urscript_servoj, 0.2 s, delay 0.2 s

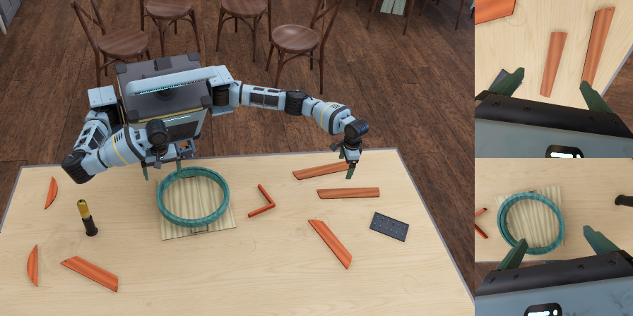R joints 125 26 -66 109 -77 113 -91, 429 -95 294, 0 0 -100, -5 -100 0, 110. L joints 121 63 -77 46 81 -100 57, 532 652 184, 0 -1 -100, -96 28 0, 110. Torso joints 364. Base. Camera 1538 -233 1495, -65 26 -71, 34 94 3
servoj([2.1877, 0.4558, -1.1539, 1.8945, -1.3353, 1.9727, -1.5953]) # right
rq_move(0) # right
servoj([2.1053, 1.0928, -1.3355, 0.8023, 1.4066, -1.7452, 0.9869]) # left
rq_move(0) # left
set_torso([0.364])
set_base([0.000, 0.000, 0.0000])

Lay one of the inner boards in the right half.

servoj([2.3684, 0.7216, -1.4072, 1.9047, -1.2703, 1.8197, -1.6474]) # right
servoj([2.0039, 1.1224, -1.4108, 0.8476, 1.4880, -1.5867, 1.0067]) # left
rq_move(90) # left
set_torso([0.353])
set_base([0.000, 0.000, -0.0001])
